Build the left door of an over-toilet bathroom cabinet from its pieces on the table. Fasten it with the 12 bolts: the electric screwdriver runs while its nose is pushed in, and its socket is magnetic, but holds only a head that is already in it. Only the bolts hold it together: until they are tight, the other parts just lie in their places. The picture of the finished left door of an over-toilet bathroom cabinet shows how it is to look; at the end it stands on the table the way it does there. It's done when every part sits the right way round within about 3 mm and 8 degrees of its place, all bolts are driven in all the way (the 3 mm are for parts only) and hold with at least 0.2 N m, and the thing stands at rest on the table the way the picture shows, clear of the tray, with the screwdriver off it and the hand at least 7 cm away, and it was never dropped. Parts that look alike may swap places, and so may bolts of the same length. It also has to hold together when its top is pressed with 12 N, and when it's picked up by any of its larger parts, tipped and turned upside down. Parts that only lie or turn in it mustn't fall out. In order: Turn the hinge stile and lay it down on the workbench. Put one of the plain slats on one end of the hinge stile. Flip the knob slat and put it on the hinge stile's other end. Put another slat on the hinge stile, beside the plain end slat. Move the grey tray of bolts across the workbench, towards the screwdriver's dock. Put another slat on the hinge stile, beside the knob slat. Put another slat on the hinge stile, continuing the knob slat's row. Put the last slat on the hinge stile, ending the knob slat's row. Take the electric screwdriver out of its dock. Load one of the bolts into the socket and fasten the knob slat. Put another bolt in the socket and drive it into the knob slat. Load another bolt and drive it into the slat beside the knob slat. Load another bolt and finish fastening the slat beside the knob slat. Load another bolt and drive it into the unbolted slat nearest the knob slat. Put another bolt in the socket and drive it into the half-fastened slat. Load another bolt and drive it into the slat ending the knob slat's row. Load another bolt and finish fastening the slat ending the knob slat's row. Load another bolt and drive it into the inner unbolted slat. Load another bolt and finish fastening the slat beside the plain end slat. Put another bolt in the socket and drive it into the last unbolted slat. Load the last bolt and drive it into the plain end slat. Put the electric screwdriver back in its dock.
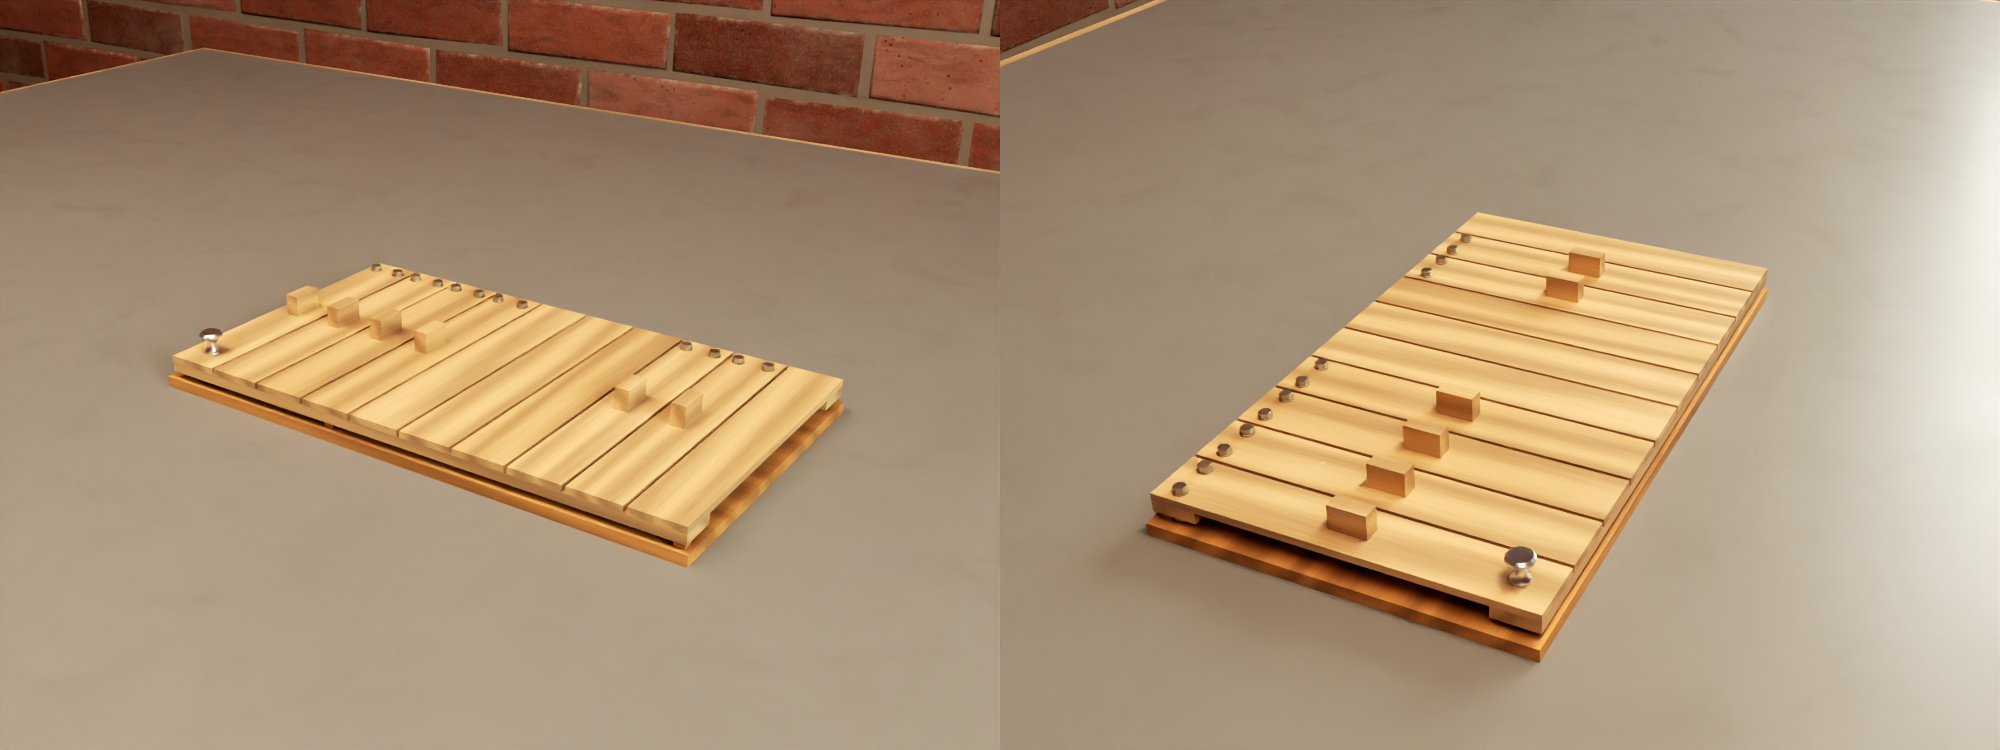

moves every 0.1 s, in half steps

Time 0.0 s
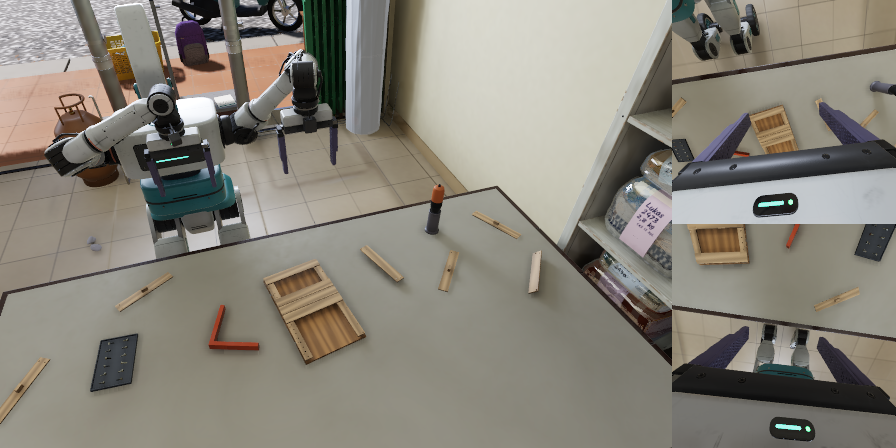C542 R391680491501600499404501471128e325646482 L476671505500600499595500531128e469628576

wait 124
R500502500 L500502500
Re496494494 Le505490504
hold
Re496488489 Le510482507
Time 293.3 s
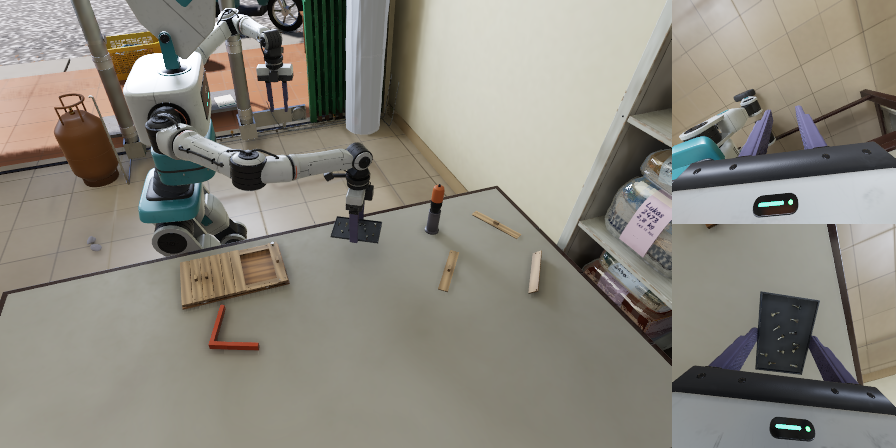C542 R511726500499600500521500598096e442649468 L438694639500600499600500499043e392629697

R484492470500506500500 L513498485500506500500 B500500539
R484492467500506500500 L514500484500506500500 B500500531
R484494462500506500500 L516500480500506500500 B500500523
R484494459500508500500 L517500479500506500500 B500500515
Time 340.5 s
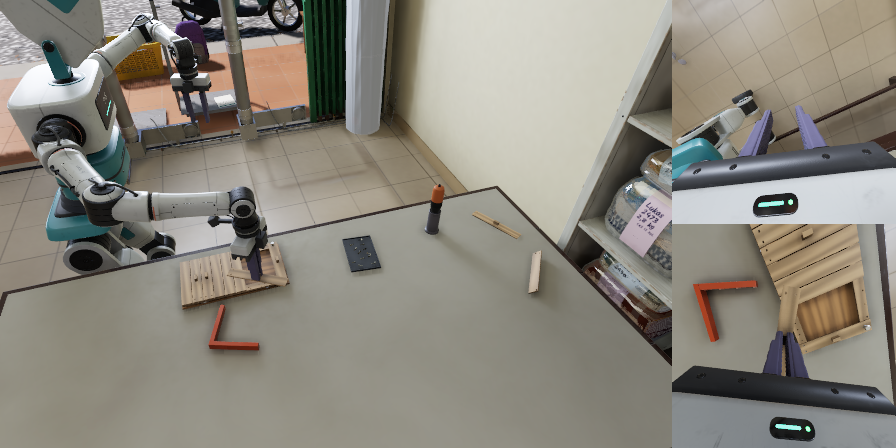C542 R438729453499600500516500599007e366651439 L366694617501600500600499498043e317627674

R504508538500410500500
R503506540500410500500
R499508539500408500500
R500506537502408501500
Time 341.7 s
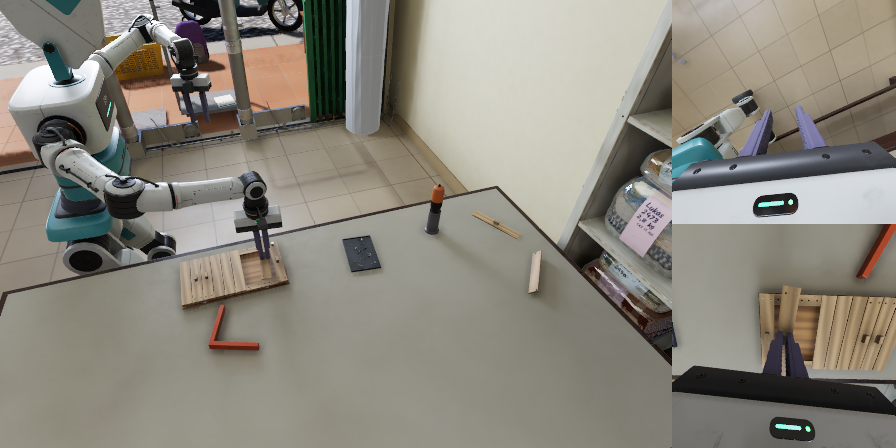C542 R440735478500600500402500479007e373653447 L366694617500600500600500498043e317627674

R501524518499482497500
R501520513500494500500
R501514509
R500506504
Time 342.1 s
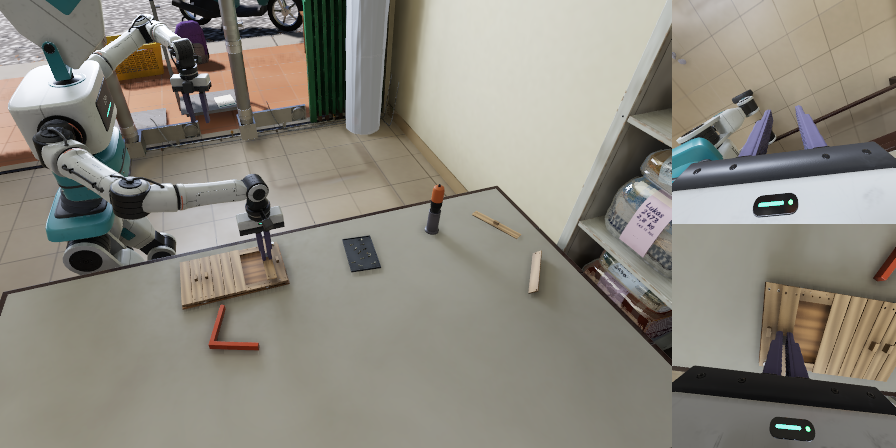C542 R440739481501600500404501471007e374655449 L367694617500600500600500498043e317627674

hold
hold
R500500500
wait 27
R500506500
R499512497
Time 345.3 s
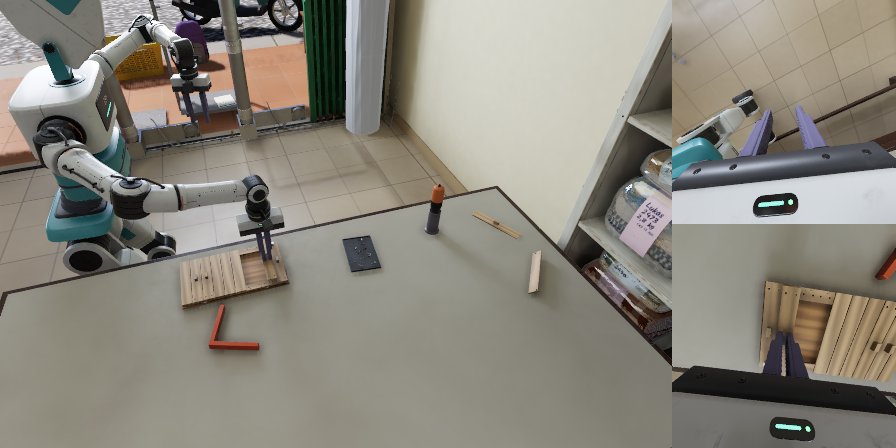C542 R440740481501600500404501471007e374655449 L366694617500600500600500498043e317627674

R500518496
R500520496
R499518497
R500514500
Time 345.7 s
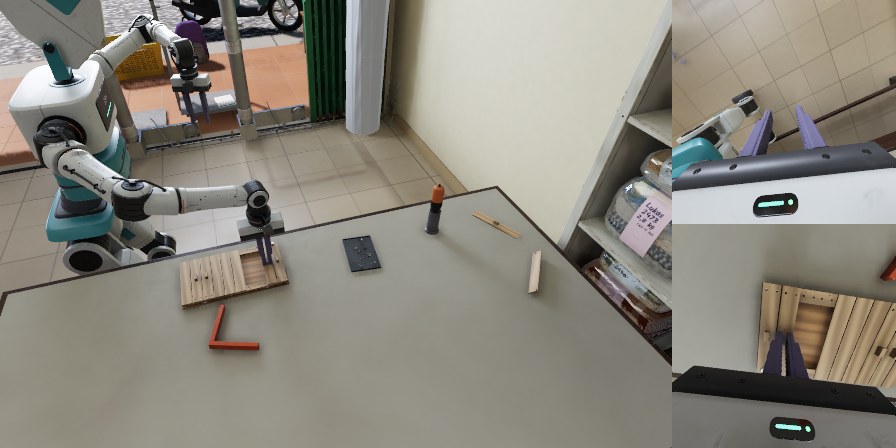C542 R440744480501600500404501471007e374656450 L366694617500600500600500498043e317627674

R500510500
R501506498
R501506498500500500500
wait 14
R501506498500500500515
R501504498500500500507
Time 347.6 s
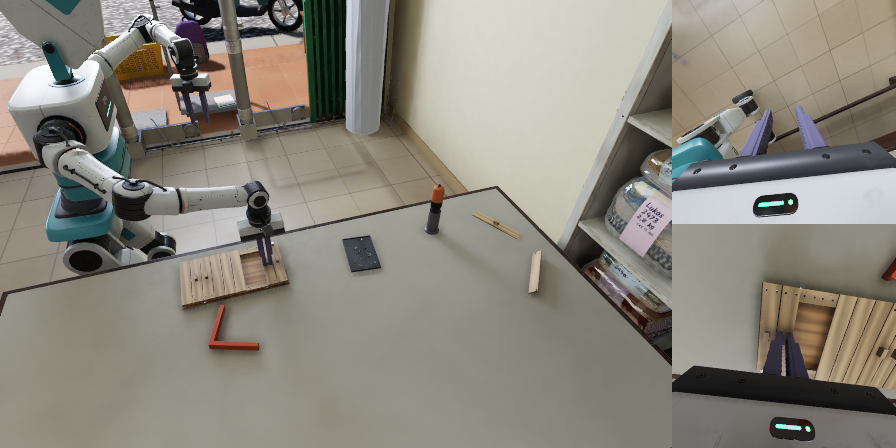C542 R440744480501600499404501471007e374657450 L366694617501600500600499498043e317627674

hold
R501502498
hold
R498494499
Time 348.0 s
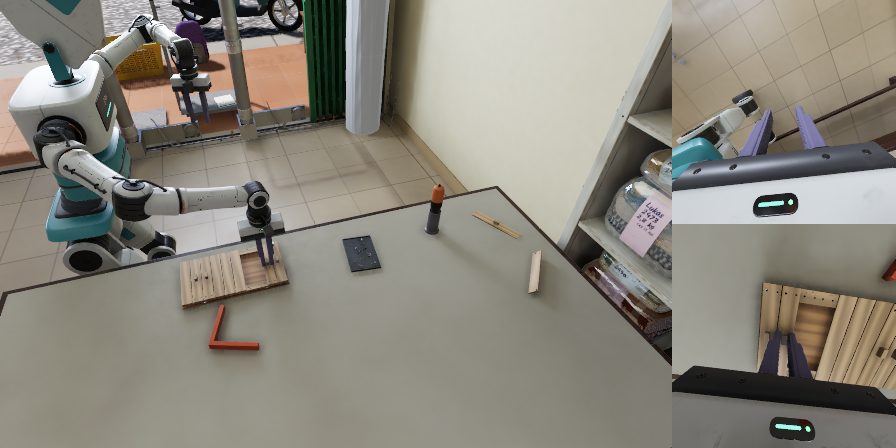C542 R440744480501600499404501471014e374657450 L366694617500600500600500498043e317627674

R498482499
R502464501
R502450501
R500452500
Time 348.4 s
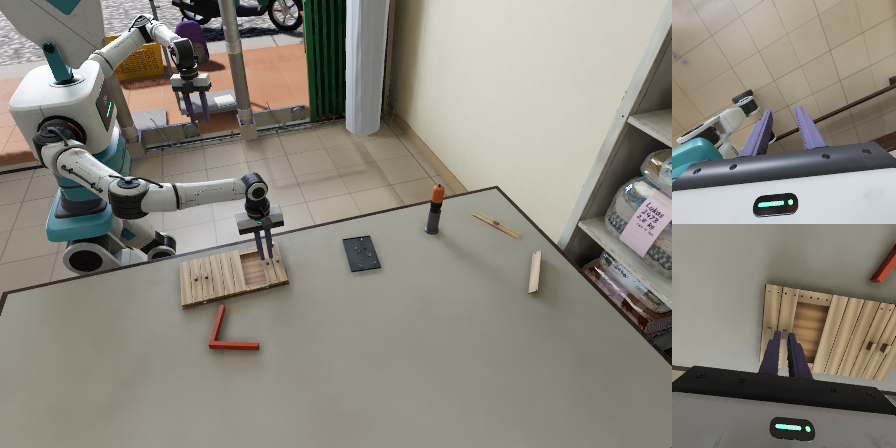C542 R440736480501600499404501471014e374654449 L366694617500600500600500498043e317627674

R498466499
R500482500
hold
hold
hold
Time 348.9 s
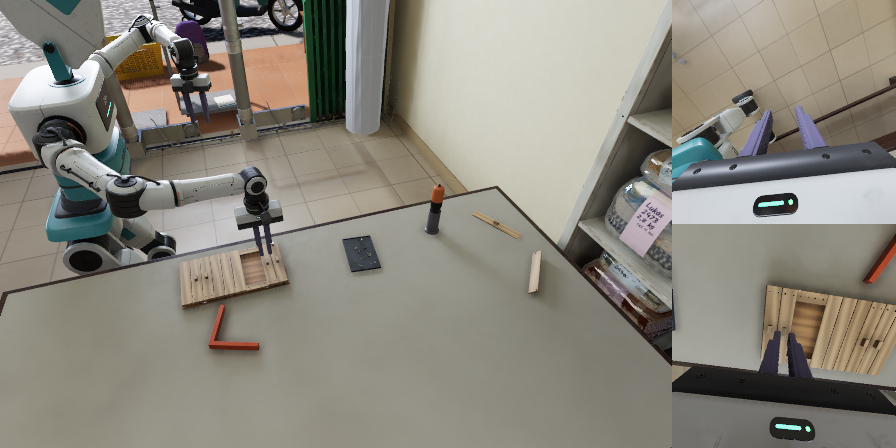C542 R440733480501600499404501471014e373652448 L366694617500600500600500498043e317627674

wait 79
R499498502
R495492502
R490482504
R482466508
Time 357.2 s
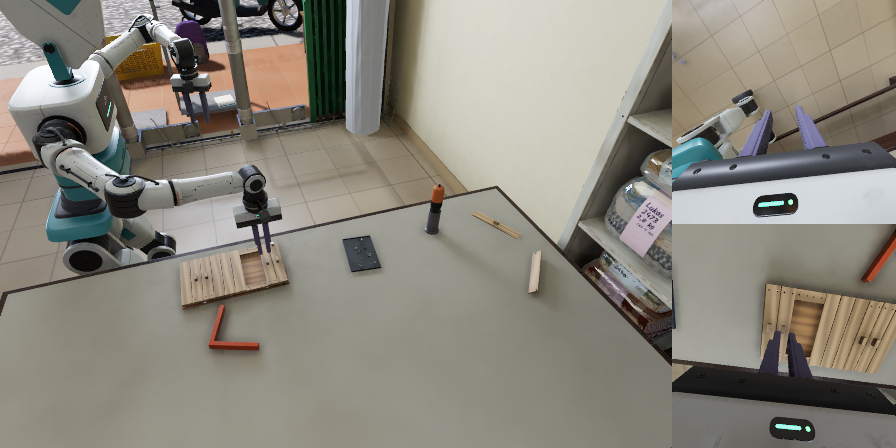C542 R439731481501600499404501471014e373652447 L367694617500600500600500498043e317627674

R473454513
R467442517
R463432517
R460428518e484470482
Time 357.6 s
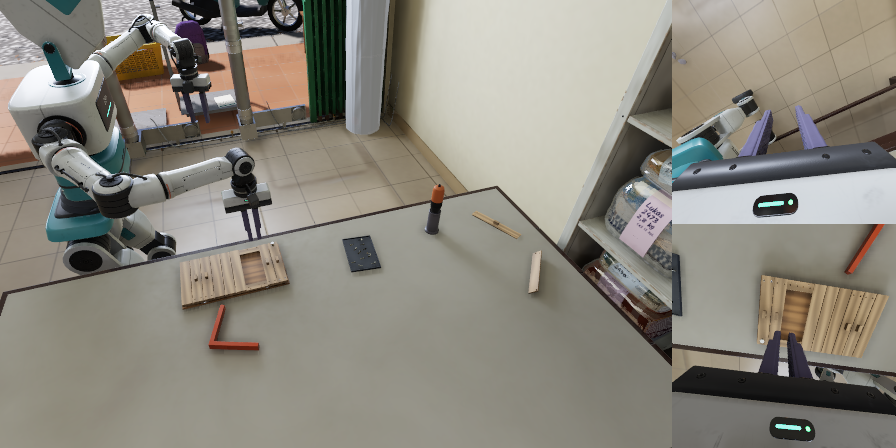C542 R432718484502600499404501471014e369648442 L366694617500600500600500498043e317627674

R457428519
R459430522
R461434521
R464440518
